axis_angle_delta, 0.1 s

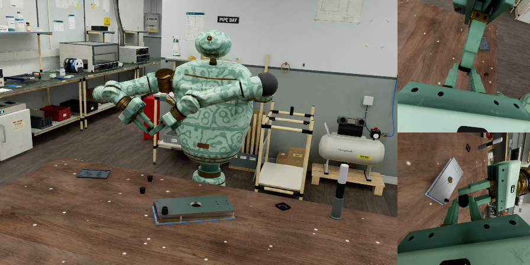R 455 -148 1096, 1 78 -62, -1 62 78, 23. L 454 -125 1082, 2 -74 -68, -100 -3 0, 26. Base. Camera 1757 454 1515, -92 -27 -29, -30 95 5

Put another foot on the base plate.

right position: 0.0 0.0 -0.1; rotation: -1.00 0.01 0.08 0.1; gripper: 1.7
left position: 0.0 0.0 0.0; rotation: -1.00 0.01 0.04 0.1; gripper: 4.1
base: 0.0 0.0 0.0
